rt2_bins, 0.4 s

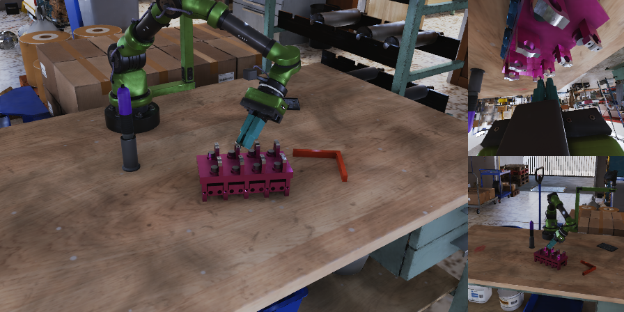R 505 81 137, 17 -64 -74, 96 28 -2, 6. Camera 1270 -463 631, -72 49 -49, 55 84 2

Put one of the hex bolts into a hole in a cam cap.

0 128 127 121 128 128 128 255
